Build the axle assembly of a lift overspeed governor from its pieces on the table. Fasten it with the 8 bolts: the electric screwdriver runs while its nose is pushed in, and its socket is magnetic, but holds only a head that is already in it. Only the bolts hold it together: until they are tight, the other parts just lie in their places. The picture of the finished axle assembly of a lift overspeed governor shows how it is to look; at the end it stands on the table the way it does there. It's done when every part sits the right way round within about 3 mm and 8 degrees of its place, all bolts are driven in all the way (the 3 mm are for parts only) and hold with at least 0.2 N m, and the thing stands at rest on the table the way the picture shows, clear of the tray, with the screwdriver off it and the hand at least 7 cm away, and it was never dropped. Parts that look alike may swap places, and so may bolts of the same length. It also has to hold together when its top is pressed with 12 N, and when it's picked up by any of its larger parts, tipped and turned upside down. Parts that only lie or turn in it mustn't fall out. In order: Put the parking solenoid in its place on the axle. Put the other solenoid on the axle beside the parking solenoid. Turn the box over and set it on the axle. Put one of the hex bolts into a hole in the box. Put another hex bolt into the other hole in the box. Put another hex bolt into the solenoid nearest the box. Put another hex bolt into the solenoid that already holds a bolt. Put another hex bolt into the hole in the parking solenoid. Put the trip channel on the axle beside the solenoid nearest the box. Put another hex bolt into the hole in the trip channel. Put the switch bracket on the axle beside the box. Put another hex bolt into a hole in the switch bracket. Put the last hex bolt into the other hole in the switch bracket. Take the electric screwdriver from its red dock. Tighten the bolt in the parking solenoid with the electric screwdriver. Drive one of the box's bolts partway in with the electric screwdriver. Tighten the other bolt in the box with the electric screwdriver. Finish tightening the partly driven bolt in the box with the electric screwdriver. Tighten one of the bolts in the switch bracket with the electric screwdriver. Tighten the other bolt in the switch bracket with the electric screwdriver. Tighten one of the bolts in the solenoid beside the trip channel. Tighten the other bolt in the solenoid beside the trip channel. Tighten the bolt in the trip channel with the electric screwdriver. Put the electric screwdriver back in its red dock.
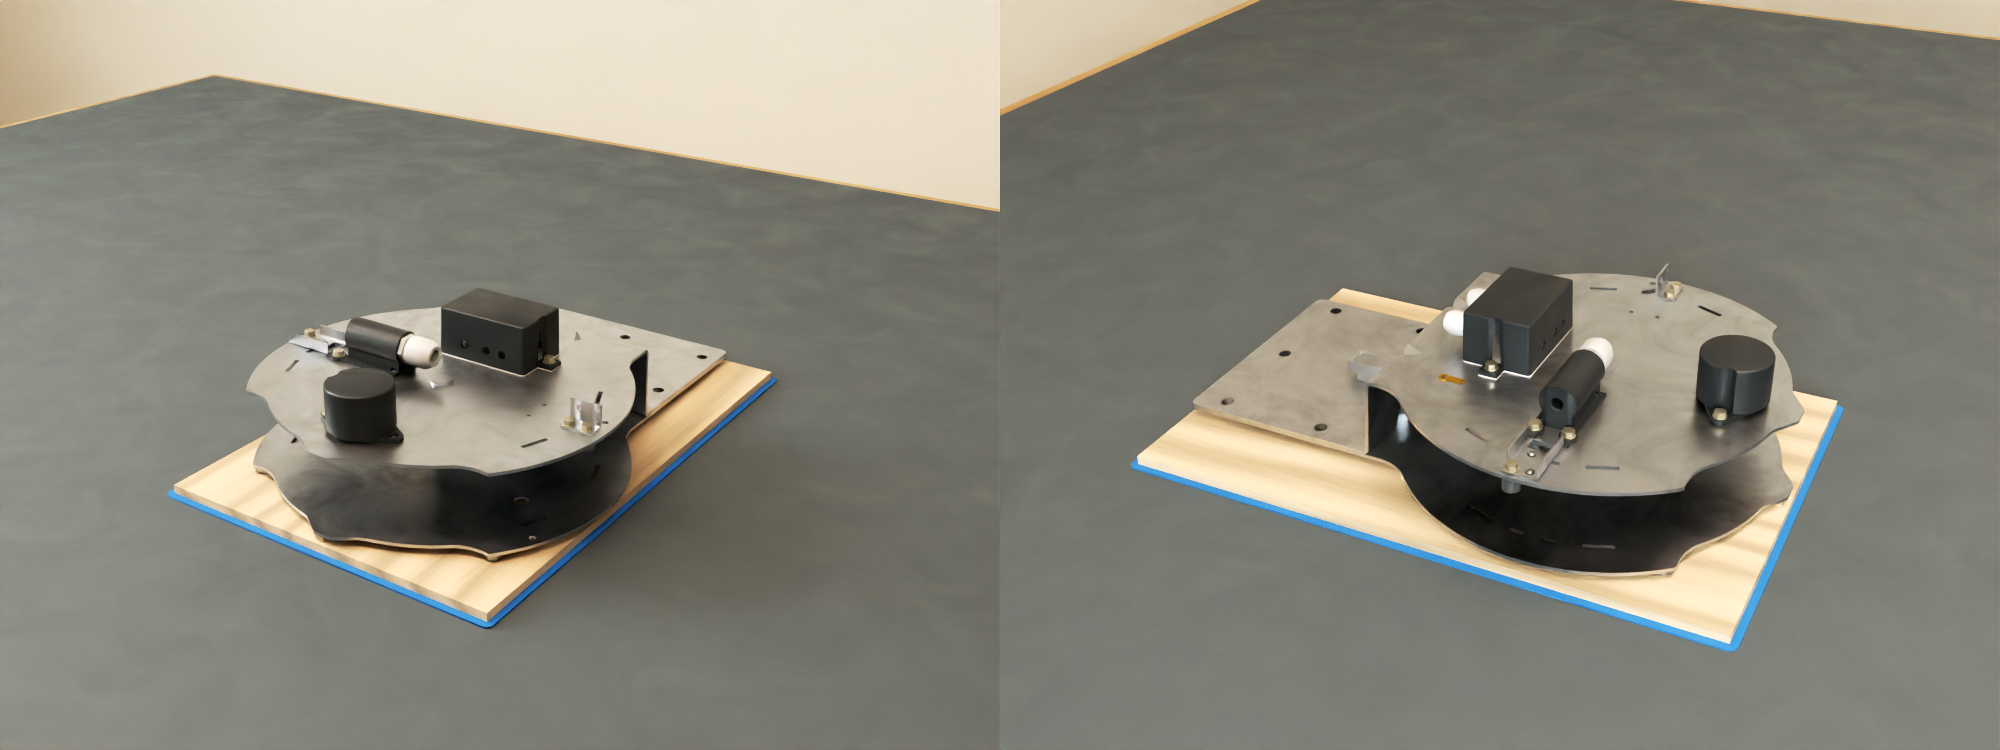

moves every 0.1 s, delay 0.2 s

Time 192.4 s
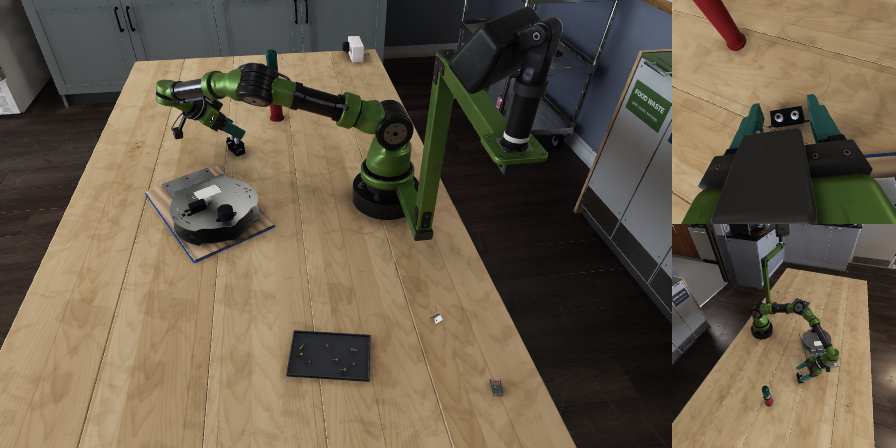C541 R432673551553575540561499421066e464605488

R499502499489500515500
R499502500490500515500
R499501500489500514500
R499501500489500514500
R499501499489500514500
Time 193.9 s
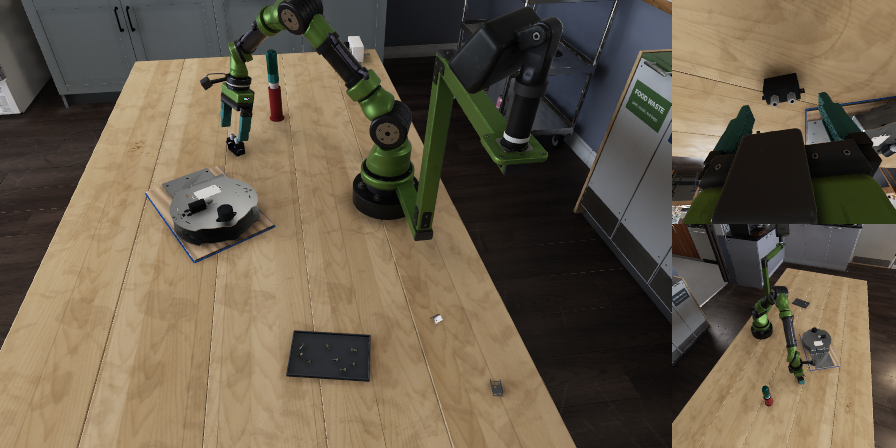C541 R430674550476595481561499421093e487578512

R499497500489500514500
R499497500489500514500
R500497500489500514500
R501497500489500514500
R500497499489500514500
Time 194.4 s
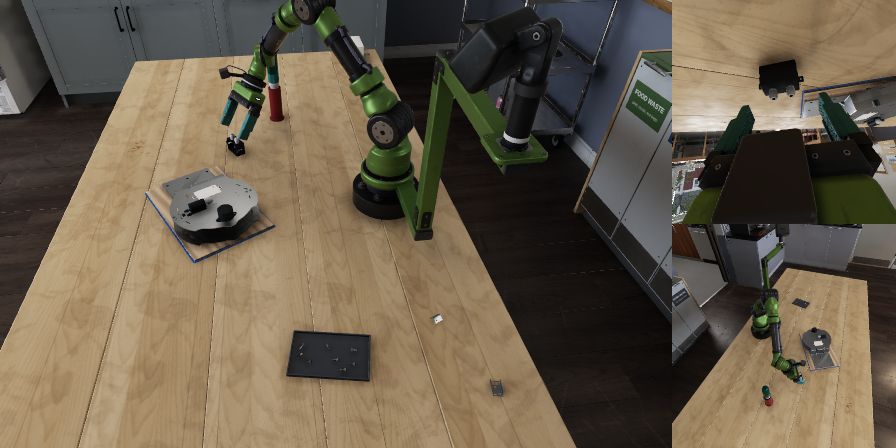C541 R430673550452579462561500421093e493578524

R500496500490500514500
R500496500491500512500
R500498501493500509500e501508512
R500501501495500506500
R500502500496500505500e496507505
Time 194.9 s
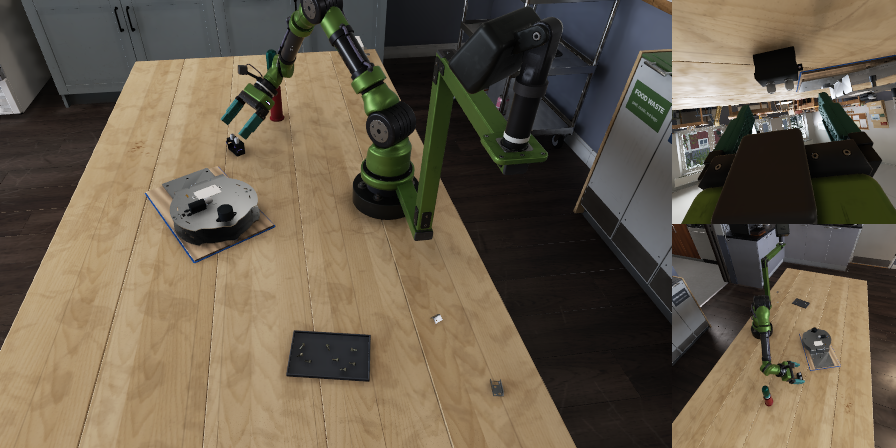C541 R430671549435556449561500421093e496583534

hold
R500501500
hold
hold
hold
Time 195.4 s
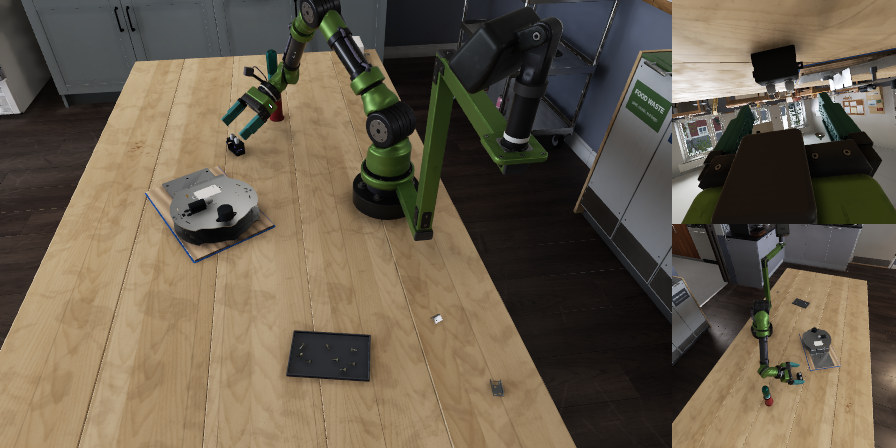C541 R430672550432550447561500421093e495585535

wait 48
R500501501500500500490
R499504501
R499506500
hold
hold
hold
hold
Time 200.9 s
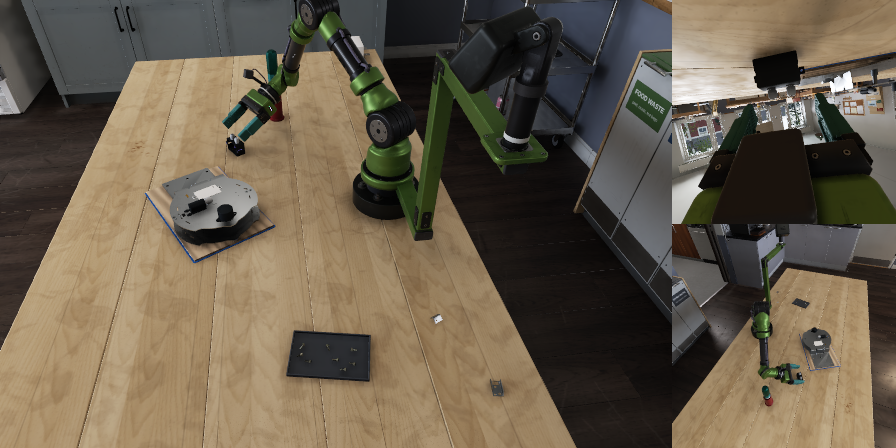C541 R429673550432550447561500421083e494586536

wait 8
R500502501
R500504501
R500505500
R500506500
R501506500
R500506500
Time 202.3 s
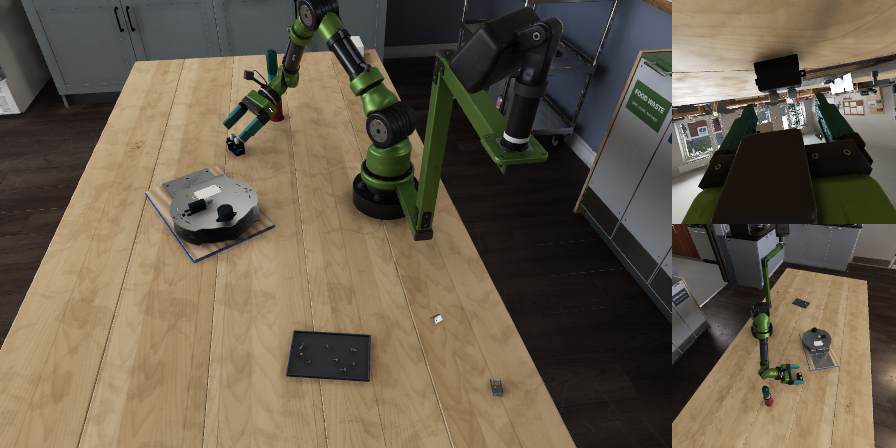C541 R429675550432550447561500421083e493587537

R500505500
R500505500
R500506500
R500506500
R500505500
